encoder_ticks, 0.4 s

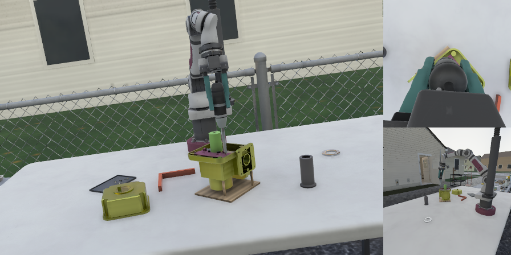R joints -5 35 61 -22 76 -19, 556 41 1046, 32 1 -95, 3 -100 0, 35. Camera 1689 -28 1258, -97 -2 -23, 2 99 -14
1997,2447,2745,1797,2916,1834,35

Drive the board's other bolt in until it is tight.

1997,2445,2754,1801,2908,1836,0
